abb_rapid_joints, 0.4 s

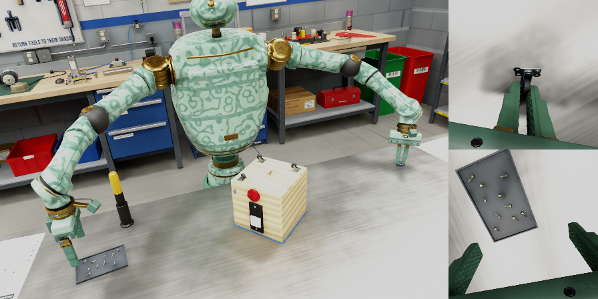R joints 74 52 -70 41 109 -97 -73, 532 -565 115, -1 -1 -100, 100 0 -1, 105. L joints 44 76 -73 52 137 -62 -65, 371 645 16, 19 -18 -97, -67 -74 1, 10. Torso joints 330. Base. Camera 1303 -293 730, -87 19 -46, 26 96 -9
T_ROB_R: MoveAbsJ [74.0,52.5,-69.6,41.1,108.9,-97.1,-73.3], vmax, fine, tool0;
T_ROB_R: g_MoveTo 105.0;
T_ROB_L: MoveAbsJ [44.5,75.8,-72.7,52.2,137.3,-61.8,-65.3], vmax, fine, tool0;
T_ROB_L: g_MoveTo 9.7;
Set_torso [330.3];
Set_base [0.0,0.0,0.0];

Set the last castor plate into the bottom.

T_ROB_R: MoveAbsJ [74.0,52.4,-69.6,41.0,108.9,-97.0,-73.3], vmax, fine, tool0;
T_ROB_L: MoveAbsJ [51.0,77.5,-75.9,61.0,118.8,-64.9,-50.5], vmax, fine, tool0;
T_ROB_L: g_MoveTo 0.0;
Set_base [0.2,0.0,0.0];
